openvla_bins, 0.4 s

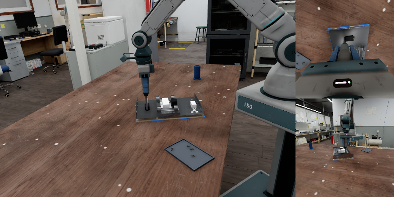R -9 -47 1022, 7 90 43, -2 -43 90, 34. Base. Camera 497, -7 -91 -40

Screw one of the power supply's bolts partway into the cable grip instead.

127 127 130 121 102 113 0 128 128 128
